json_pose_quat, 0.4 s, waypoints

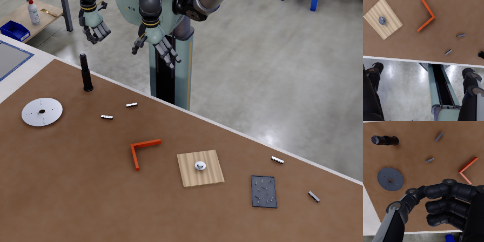R 406 -61 405, 0 0 -100, 0 100 0, 0, tips 0 0 145, 23 11 108, 0 11 108, -23 11 108. L 430 224 450, 0 0 -100, 0 -100 0, 126, tips 0 76 145, 23 -100 132, 0 -74 147, -23 -100 132. Base. Camera 1520 904 1477, -61 -31 -73, -47 88 2
{"right": {"position": [0.406, -0.061, 0.405], "rotation": [0.001, 0.000, -1.000, 0.000], "gripper": 0.000, "thumb": [0.000, 0.000, 0.145], "index": [0.023, 0.011, 0.108], "middle": [0.000, 0.011, 0.108], "ring": [-0.023, 0.011, 0.108]}, "left": {"position": [0.430, 0.224, 0.450], "rotation": [0.000, -1.000, -0.001, 0.001], "gripper": 0.126, "thumb": [0.000, 0.076, 0.145], "index": [0.023, -0.100, 0.132], "middle": [0.000, -0.074, 0.147], "ring": [-0.023, -0.100, 0.132]}, "base": [0.000, 0.000, 0.000]}

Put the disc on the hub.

{"right": {"thumb": [0.000, -0.001, 0.146], "index": [0.023, 0.011, 0.109], "middle": [0.000, 0.011, 0.109], "ring": [-0.023, 0.011, 0.109]}, "left": {"rotation": [-0.001, -1.000, 0.000, 0.001], "index": [0.023, -0.104, 0.128], "ring": [-0.023, -0.104, 0.128]}, "base": [0.000, -0.113, 0.003]}
